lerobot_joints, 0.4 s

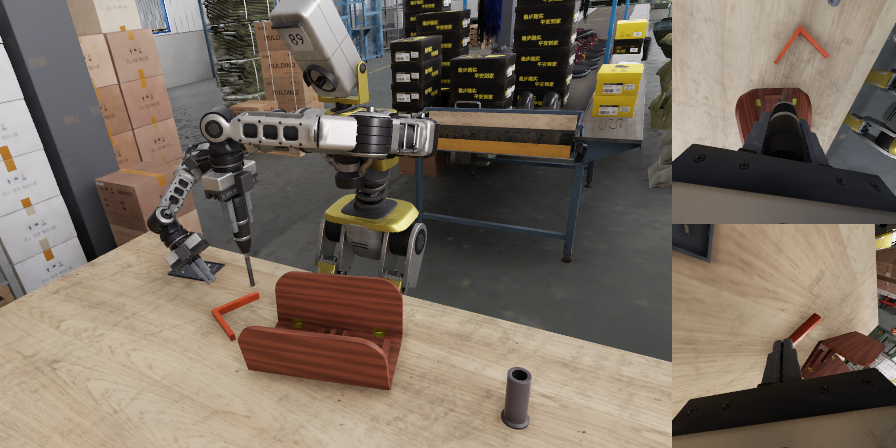R joints 49 66 -68 93 -64 62 -35, 411 -248 821, -2 66 -75, -70 53 48, 2. L joints 107 7 -90 70 -75 98 -25, 479 -6 1069, 0 0 -100, -100 -3 0, 38. Torso joints 394. Base. Camera 1087 664 1462, -74 -52 -43, -53 84 -10
{"right_j1.pos": 48.6, "right_j2.pos": 66.2, "right_j3.pos": -68.3, "right_j4.pos": 92.8, "right_j5.pos": -64.2, "right_j6.pos": 62.4, "right_j7.pos": -35.3, "right_grip.pos": 2, "left_j1.pos": 106.7, "left_j2.pos": 7.2, "left_j3.pos": -89.8, "left_j4.pos": 69.7, "left_j5.pos": -75.0, "left_j6.pos": 98.1, "left_j7.pos": -24.9, "left_grip.pos": 34, "t1.pos": 393.6, "forward.pos": 0.0, "left.pos": 0.0, "turn_left.pos": 0.0}

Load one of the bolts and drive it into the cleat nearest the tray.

{"right_j1.pos": 40.9, "right_j2.pos": 51.0, "right_j3.pos": -59.0, "right_j4.pos": 79.2, "right_j5.pos": -48.1, "right_j6.pos": 63.8, "right_j7.pos": -70.4, "right_grip.pos": 0, "left_j1.pos": 104.8, "left_j2.pos": -0.8, "left_j3.pos": -90.8, "left_j4.pos": 60.8, "left_j5.pos": -76.5, "left_j6.pos": 96.3, "left_j7.pos": -26.3, "left_grip.pos": 0, "t1.pos": 393.8, "forward.pos": 0.0, "left.pos": 0.0, "turn_left.pos": 0.0}
